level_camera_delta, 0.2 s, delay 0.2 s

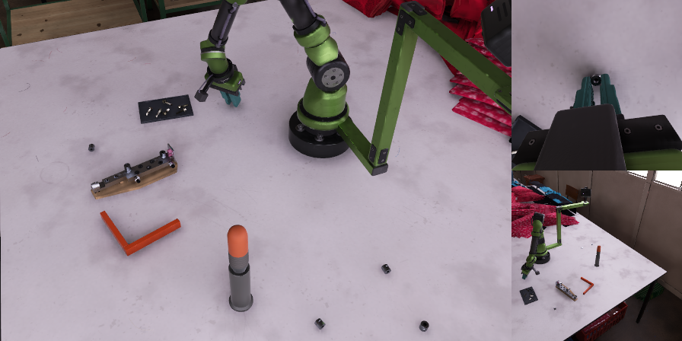R -72 841 1146, 18 93 33, 87 0 -49, 14. Camera 858, -1 70 71, 100 1 0

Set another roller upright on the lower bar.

R500484500499500501497
